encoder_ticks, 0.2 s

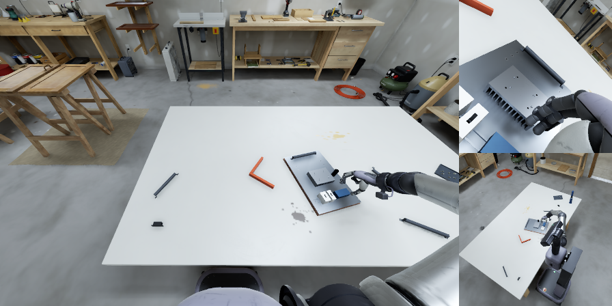R joints 131 64 -9 67 15 -42 -83, 443 -493 846, -6 17 -98, 97 25 -1, 40, tips 12 12 105, 20 66 105, 5 65 105, -9 34 55. Torso joints 767. Base. Head 0 50. Camera 128 -3 1436, 65 0 -76, 0 -100 0
3538,2780,1948,2808,2213,1567,1106,40,12,12,105,20,66,105,5,65,105,-9,34,55,767,0,0,2048,2047,2612

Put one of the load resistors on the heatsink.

3542,2779,1945,2807,2213,1564,1107,40,12,13,105,20,66,105,5,65,105,-9,34,55,767,0,0,2048,2048,2612
